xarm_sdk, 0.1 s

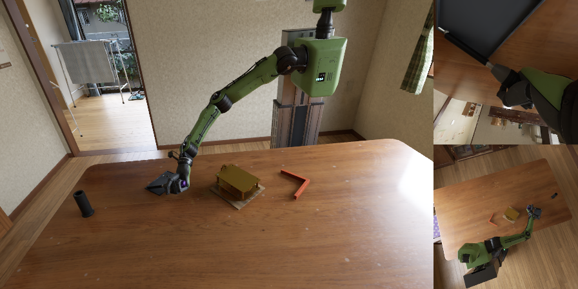R 407 -720 832, 87 -45 19, 28 15 -95, 0, tips 35 63 103, 20 37 69, 6 36 68, -9 32 63. Base. Camera 1108 -550 1440, -86 4 -51, 8 99 -6
arm.set_servo_cartesian([407.4, -720.3, 832.2, -78.8, 15.2, -114.2])
arm.set_gripper_position(0)
arm.move_thumb(35.2, 63.2, 103.4)
arm.move_index(19.9, 36.8, 68.7)
arm.move_middle(5.9, 35.6, 68.2)
arm.move_ring(-9.3, 32.1, 62.6)
base.move(0.0, 0.0, 0.0)

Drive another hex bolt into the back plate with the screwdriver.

arm.set_servo_cartesian([407.2, -717.3, 833.0, -79.0, 15.1, -113.5])
arm.move_thumb(34.2, 65.5, 102.2)
arm.move_index(21.1, 46.7, 56.6)
arm.move_middle(6.3, 46.5, 59.2)
arm.move_ring(-10.1, 43.3, 50.9)
